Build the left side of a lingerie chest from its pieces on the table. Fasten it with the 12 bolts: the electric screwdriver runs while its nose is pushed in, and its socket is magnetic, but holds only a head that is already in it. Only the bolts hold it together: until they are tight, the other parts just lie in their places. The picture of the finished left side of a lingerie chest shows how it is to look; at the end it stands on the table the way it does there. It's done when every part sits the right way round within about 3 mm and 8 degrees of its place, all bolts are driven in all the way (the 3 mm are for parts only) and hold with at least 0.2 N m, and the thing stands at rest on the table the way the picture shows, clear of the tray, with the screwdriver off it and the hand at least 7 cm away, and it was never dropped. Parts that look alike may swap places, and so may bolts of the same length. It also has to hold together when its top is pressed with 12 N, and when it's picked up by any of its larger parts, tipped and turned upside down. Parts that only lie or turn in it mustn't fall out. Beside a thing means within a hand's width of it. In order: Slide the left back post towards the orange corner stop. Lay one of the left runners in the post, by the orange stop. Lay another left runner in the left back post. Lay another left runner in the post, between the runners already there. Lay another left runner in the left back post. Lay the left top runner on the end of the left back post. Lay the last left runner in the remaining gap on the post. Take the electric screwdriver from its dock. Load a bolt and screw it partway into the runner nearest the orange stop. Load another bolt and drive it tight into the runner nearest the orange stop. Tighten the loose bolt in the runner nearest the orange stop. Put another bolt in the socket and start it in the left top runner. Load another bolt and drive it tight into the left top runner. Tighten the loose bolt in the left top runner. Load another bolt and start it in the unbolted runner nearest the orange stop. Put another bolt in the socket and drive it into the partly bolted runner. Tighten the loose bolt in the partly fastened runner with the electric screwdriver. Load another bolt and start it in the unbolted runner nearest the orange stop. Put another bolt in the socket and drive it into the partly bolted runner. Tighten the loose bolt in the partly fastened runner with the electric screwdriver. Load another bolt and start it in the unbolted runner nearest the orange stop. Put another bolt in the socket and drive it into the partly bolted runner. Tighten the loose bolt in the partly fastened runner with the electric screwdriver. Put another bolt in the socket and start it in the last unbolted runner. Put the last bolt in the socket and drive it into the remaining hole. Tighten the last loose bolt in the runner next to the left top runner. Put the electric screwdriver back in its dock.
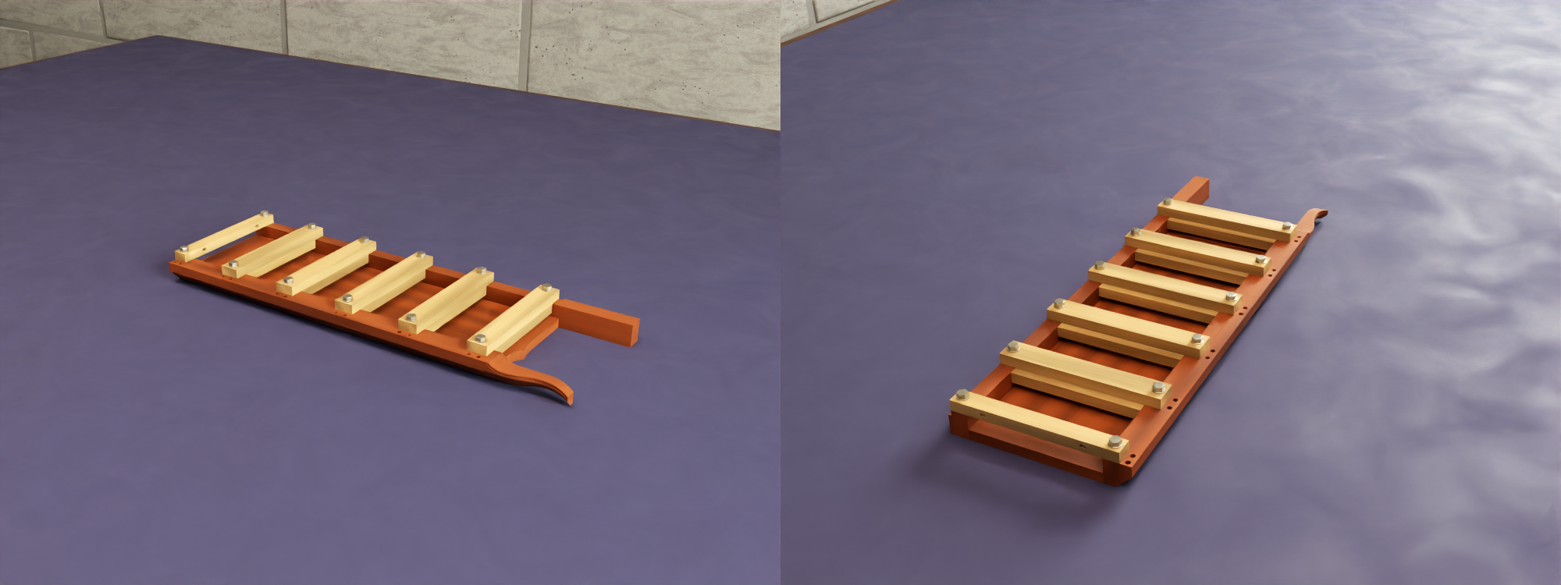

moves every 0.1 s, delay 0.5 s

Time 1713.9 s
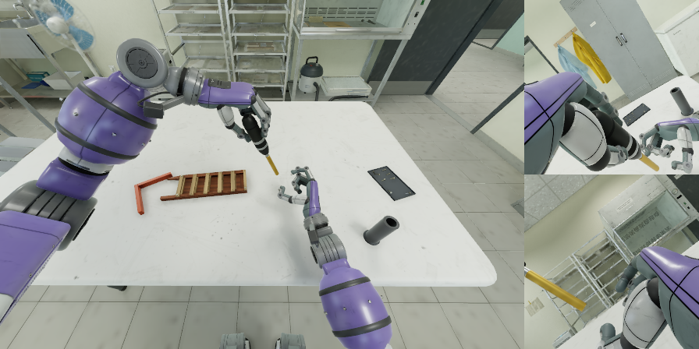C550 R518604334424508565558463573029t516517607i516577608m506543574r490540566e556606214 L497561333542591503410542490022t516475624i525438625m506439626r490457556e414566284 E500550

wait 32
Li498510497
hold
hold
hold
hold
hold
hold
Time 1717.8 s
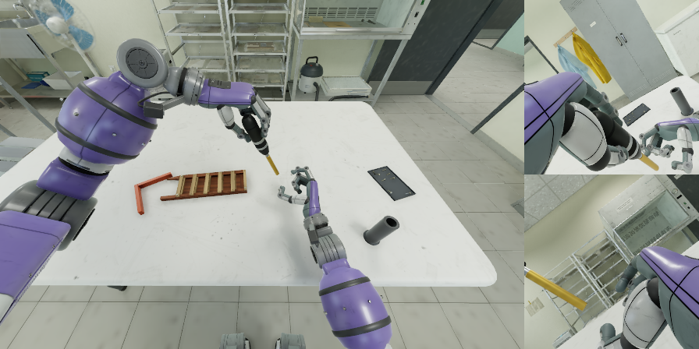C550 R517604334424508565558463573029t516517607i516577608m506543574r490540566e556606214 L497561333542591503410542490022t516475625i525438625m506439626r490457556e414566284 E500550

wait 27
Lm499511495
hold
hold
Lm500511495
hold
hold
Lt501478494
hold
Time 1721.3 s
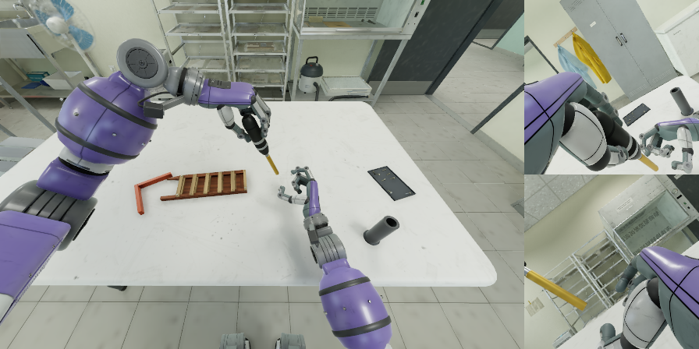C550 R517604334424508565558463573029t516517607i516577608m506543574r490540566e556606214 L497561333542591503410542490022t516475625i524438625m505439626r490457556e414566284 E500550

hold
hold
hold
hold
hold
hold
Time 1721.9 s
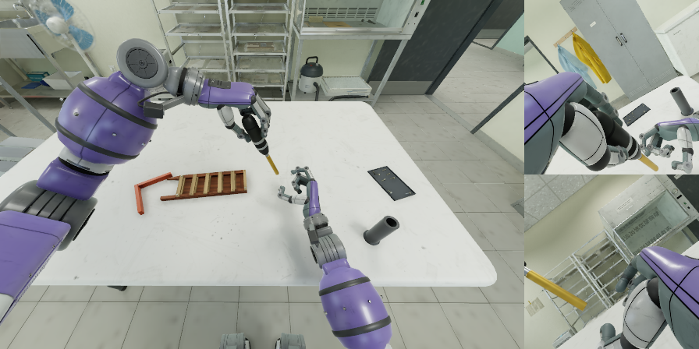C550 R517604334424508565558463573029t516517607i516577608m506543574r490540566e556606214 L497561333542591503410542490022t515476625i524438625m506439626r490457556e414566284 E500550

hold
hold
hold
Li497510496
hold
hold
hold
Li499510497
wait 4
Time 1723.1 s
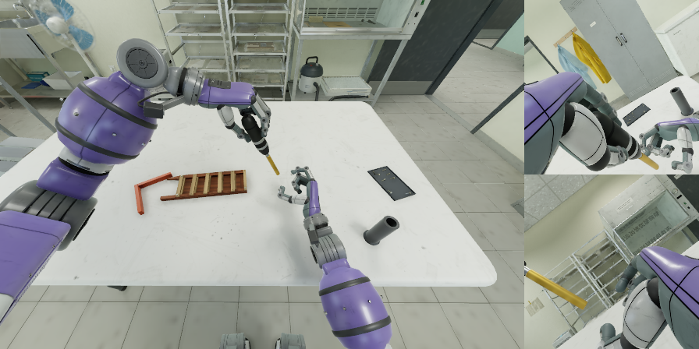C550 R517604334424508565558463573029t516517607i516577608m506543574r490540566e556606214 L497561333542591503410542490022t515476625i523438625m506439626r490457556e414566284 E500550

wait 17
Lt501477494
hold
hold
hold
hold
hold
hold
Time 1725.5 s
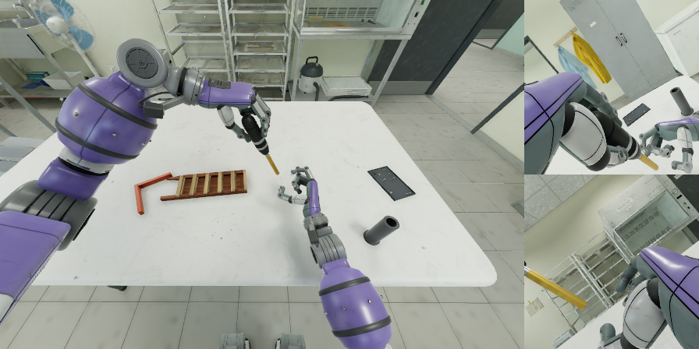C550 R517604334424508565558463573029t516517607i516577608m506543574r490540566e556606214 L497561333542591503410542490022t515476625i524438625m506439626r490457556e414566284 E500550

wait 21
Lt501477493
hold
hold
hold
hold
hold
hold
hold
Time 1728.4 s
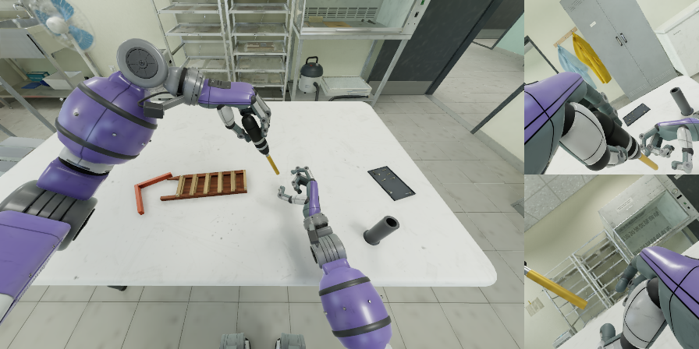C550 R517604334424508565558463573029t516517607i516577608m506543574r490540566e556606214 L497561333542591503410542490022t515475625i524438625m506439626r490457556e414566284 E500550

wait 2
R506502501499501499500t501505500i501494500 L500494501
R515504503496502498500t502511500i502489500 L499486504
R528506507493504496500i501491500 L499477508
R539507512490505495500t500500499i500499499m500500499r500500499 L498469511500500501500
R545507515487506494500t500498499i500501499m500500498r500500498 L497466513
R548507517485507492500m500500497r500500497 L496465512
R548506515485508492500 L497468510
R548505514485509492500t500501500i500499500m500500498 L497471509
R546504514484508491500 L498476508
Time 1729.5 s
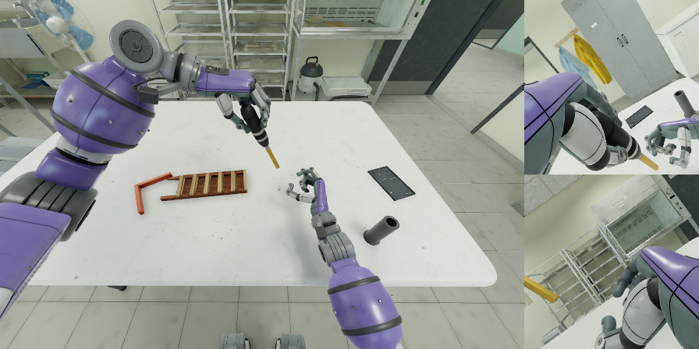C550 R528607337428518567560467573015t517526607i517568608m506543574r490540566e563606215 L496553336542591503410542490022t515475625i524438625m506439626r490457556e415561288 E500550

R544504515484508491500t500501500 L498481507e503483507
R543503517484508492500t500501500i500499500 L499486505
R543502518484508492500t500501500e528484527
R542502518484508491500t500501500i500499500
R540504516485508491500t500501500i500499500
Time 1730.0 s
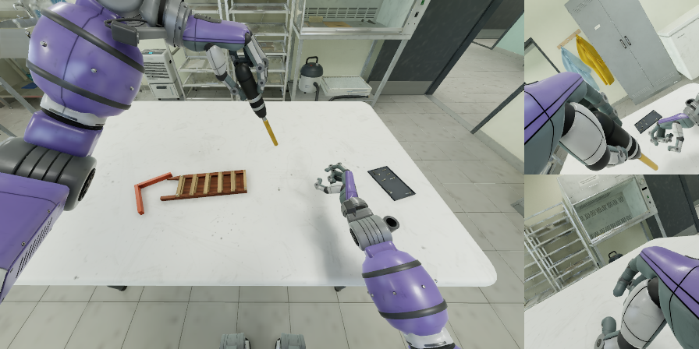C550 R551611344440542568566477572018t517524606i517569607m506543571r490540563e576602219 L495539340542591503410542490022t515475625i524438625m506439626r490457556e418552293 E500550

R539504515485508492500t500501500i500499500e517484529
R540503515484508492500t500501500i500499500
R538504513484508491500t500501500i500499500
R536504511484508491500t500501500i500499500
R534505511484508492500t500501500i500499500
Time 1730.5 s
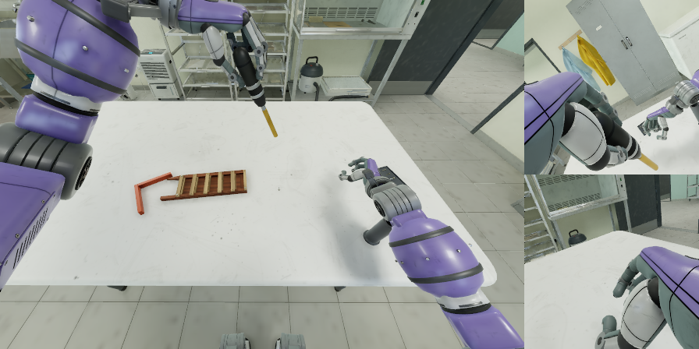C550 R575614353459570558573487567015t517525606i517568607m506543570r490540563e593593235 L494535342542591503410542490022t515475625i524438625m506439626r490457556e419547295 E500550

R532507512484508492500i500499500
R531510513484508492500t500501500i500499500
R530512513484508491500i500499500
R527512513485508491500t500501500i500499500
R524513512486507492500i500499500
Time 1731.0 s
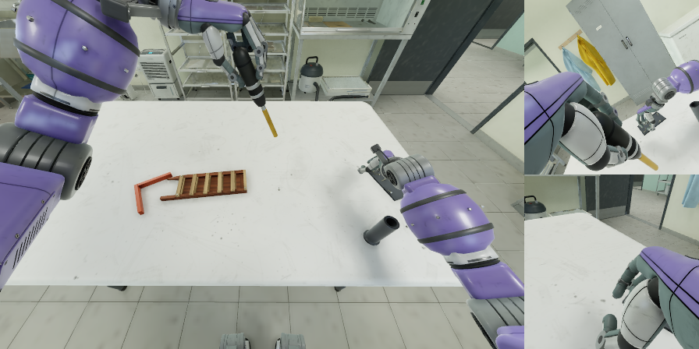C550 R595619357476587543581493559013t517527606i517566607m506543570r490540563e597589245 L495537341542591503410542490022t515475625i524438625m506439626r490457556e420550294 E500550

R518514510487507493500t500501500
R512517507488506493500m500500504r500500503
R506517504491505494500
R503517502494503496500
R501513502 L500499500
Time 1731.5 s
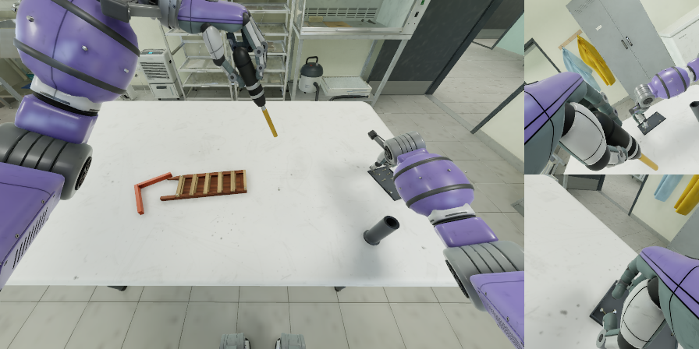C550 R612626363495599516588497548011t517528606i518565607m506543570r490540563e592581267 L495537341541591503410542490022t515475625i524438625m506439626r490457556e420550294 E500550

hold
hold
hold
hold
hold
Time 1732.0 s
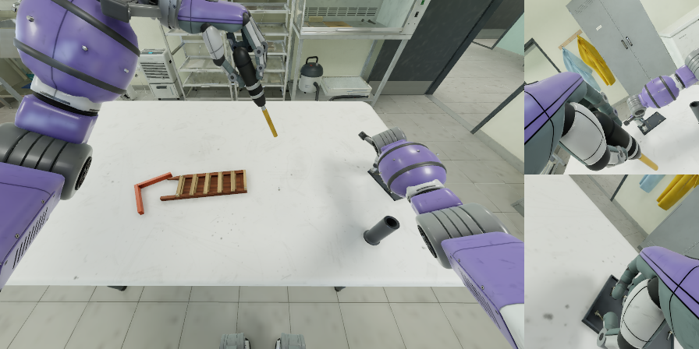C550 R616634365503600502591496542010t517529606i518565607m506543574r490540566e584577278 L495537341542591503410542490022t515475625i524438625m506439626r490457556e420550294 E500550

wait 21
R500502500500497500500t501501500i500499500 L500503496
R501504499500492500500m500500498r500500498 L501508488
R501506499499488500500 L500513482
R501505500500487500500m500500501r500500501 L498515480
R500506500500487500500 L497515481
R500506500500487500500 L498512484
R501506501500489500500 L499508489499501500500
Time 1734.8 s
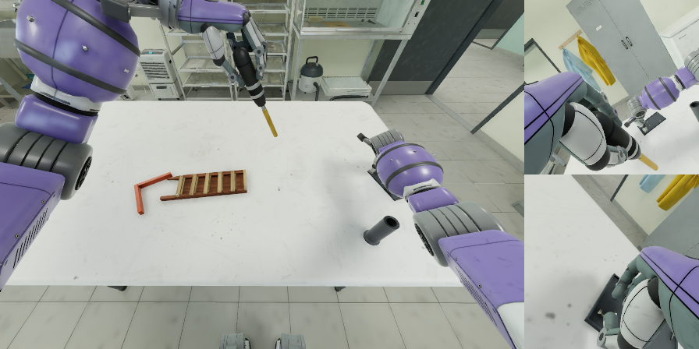C550 R615633367503600502589496545009t517529606i518564607m506543574r490540566e584575279 L494535341541591503410542490022t515475625i524438625m506439626r490457556e418549294 E500550

R501506500 L500503495
R500506500 L500501499
R499505501
R500504501i500500501
R500506500t500499501
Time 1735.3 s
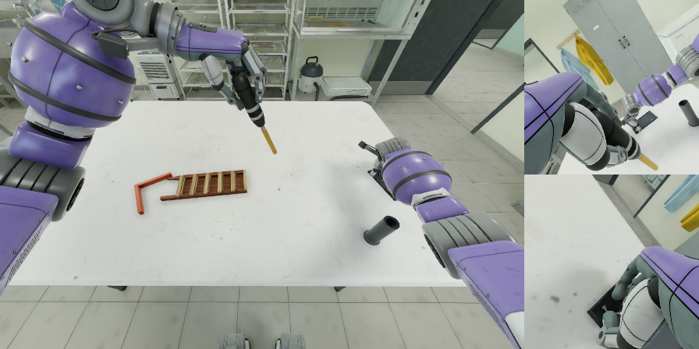C550 R615636367503600502577496564008t518530606i518564607m506543574r490540566e588577275 L494543332541591504410542490022t515475625i524438625m506439626r490457556e413556289 E500550

R500506500
R500506500t500499502
hold
hold
Rt501498503
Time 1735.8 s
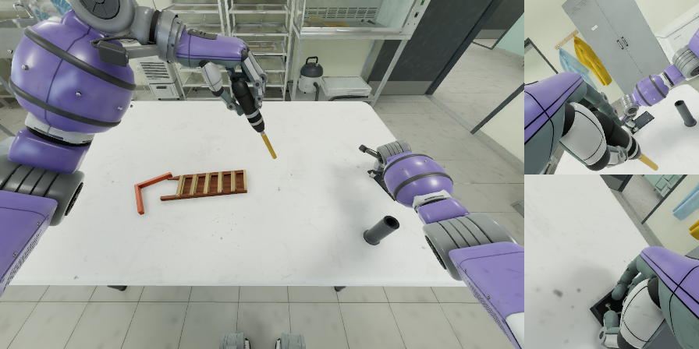C550 R616637367503600502575496566008t517530605i518564607m506543574r490540566e587577275 L494543331541591502410542490022t515475625i524438625m506439626r490457556e413556289 E500550

hold
Ri500500499
Rt501497503
hold
Rt502497504
Rt501500503i500499501
R500505499t501504502i501496501
R500504499t500504501
R500504499i500495500
Rt500502500i500495500
Ri500495500
Rt501501501i501495500
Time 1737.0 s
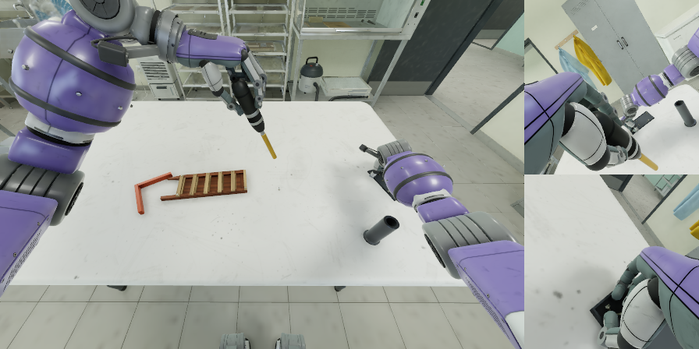C550 R616637368503600502575497566007t517531606i518563608m506543575r490540566e587576276 L494543331541591502410542490022t515475625i524438625m506439626r490457556e413556289 E500550

R500503500t501502501i501495500
R500504500t500502500i500495499
R500505499t500503500i500497499
R501505499t500503500
Rt500499500
